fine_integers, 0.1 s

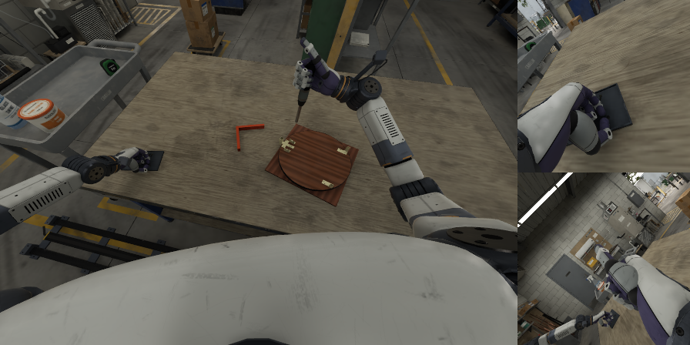R 563 -157 330, -29 95 10, 95 27 16, 0, tips 68 94 80, 22 37 68, 6 32 60, -11 29 57, -27 37 69. L 551 392 1, 7 -23 -97, -100 2 -8, 0, tips 18 -37 106, 18 -57 108, 7 -44 74, -10 -40 66, -22 -39 60. Base. Camera 116 -9 607, 49 -6 -87, -13 -99 0
56311,-15663,33037,-8340,-13450,-11524,0,6798,9373,7950,2150,3716,6781,551,3173,6001,-1144,2908,5746,-2729,3702,6877,55071,39197,103,20989,-21653,3246,0,1788,-3731,10610,1839,-5709,10814,654,-4366,7426,-1015,-4048,6614,-2178,-3864,5983,0,0,0

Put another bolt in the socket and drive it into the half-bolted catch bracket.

56283,-15645,33095,-8368,-13505,-11510,0,6376,9602,7974,2169,3842,6372,470,3574,5639,-1194,3136,5292,-2750,3809,6611,55049,39223,99,20991,-21654,3252,0,1776,-3698,10635,1801,-5718,10811,649,-4365,7435,-1021,-4057,6653,-2158,-3862,5993,4,-5,-1
